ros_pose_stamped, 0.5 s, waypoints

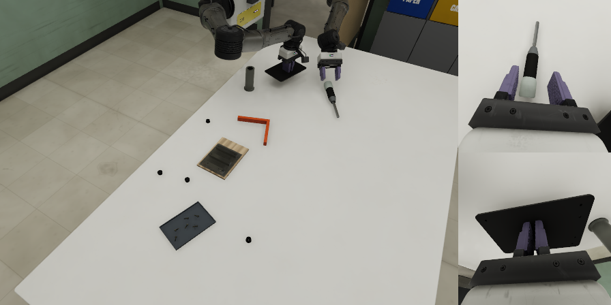R 424 -168 80, 0 0 -100, -23 -97 0, 8. L 606 -109 75, 51 -64 -57, -78 -62 1, 54. Base. Camera 959 -1298 865, -41 53 -74, 79 61 0
right_pose: {position: {x: 0.4242, y: -0.1684, z: 0.0804}, orientation: {x: -0.993, y: 0.115, z: -0.001, w: 0.000}}
right_gripper: {position: 0.0076}
left_pose: {position: {x: 0.6060, y: -0.1086, z: 0.0753}, orientation: {x: 0.800, y: -0.383, z: 0.415, w: 0.202}}
left_gripper: {position: 0.0536}
base: {forward: 0.0000, left: 0.0000, turn_left: 0.000}

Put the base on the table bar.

right_pose: {position: {x: 0.4971, y: -0.2849, z: 0.0822}, orientation: {x: -0.997, y: 0.079, z: -0.001, w: -0.001}}
right_gripper: {position: 0.0000}
left_pose: {position: {x: 0.6065, y: -0.1086, z: 0.0760}, orientation: {x: 0.800, y: -0.383, z: 0.417, w: 0.201}}
base: {forward: -0.0001, left: 0.0000, turn_left: 0.000}
